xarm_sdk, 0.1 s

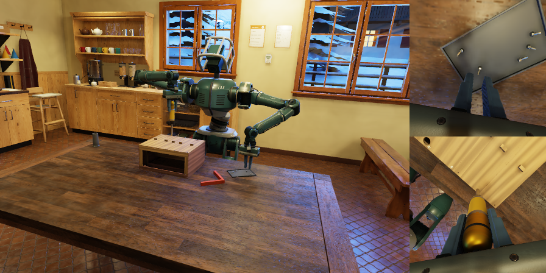R 315 -196 1080, 0 0 -100, 81 -59 0, 31. L 340 311 796, 0 0 -100, -14 -99 0, 15. Base. Camera 1799 502 1369, -92 -29 -27, -32 95 5
right.set_servo_cartesian([314.9, -196.4, 1080.5, -180.0, 0.0, 53.8])
right.set_gripper_position(238)
left.set_servo_cartesian([339.6, 310.6, 795.5, 179.9, 0.0, -8.1])
left.set_gripper_position(117)
base.move(0.0, 0.0, 0.0)

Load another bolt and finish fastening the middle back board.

right.set_servo_cartesian([315.2, -196.3, 1079.2, -179.9, -0.1, 53.8])
right.set_gripper_position(2)
left.set_servo_cartesian([339.8, 310.2, 783.3, 179.9, 0.0, -8.8])
left.set_gripper_position(78)
base.move(-0.1, -0.2, 0.0)
